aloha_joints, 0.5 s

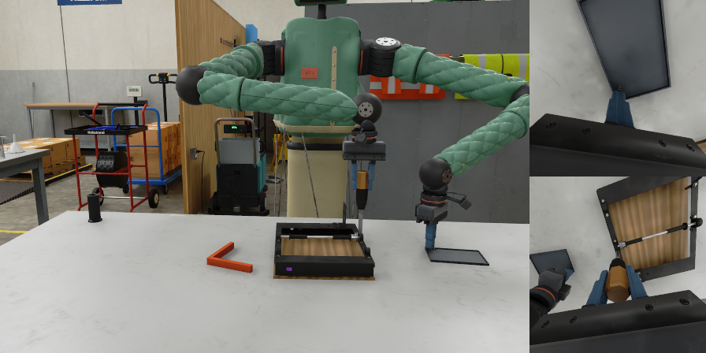R joints 79 19 -95 101 -104 83 -96, 696 111 200, 2 0 -100, 0 -100 0, 30. L joints 63 57 -95 108 65 -69 110, 652 318 19, 1 0 -100, 80 -60 0, 0. Torso joints 787. Camera 1870 -38 475, -97 -10 -21, -10 99 0
[1.096, 1.003, -1.654, 1.893, 1.142, -1.204, 1.924, 0.00, 1.384, 0.325, -1.657, 1.760, -1.807, 1.457, -1.681, 0.28, 0.787]

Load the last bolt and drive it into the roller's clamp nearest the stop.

[1.098, 1.008, -1.647, 1.871, 1.155, -1.199, 1.894, 0.00, 1.385, 0.325, -1.656, 1.760, -1.807, 1.457, -1.681, 0.19, 0.787]
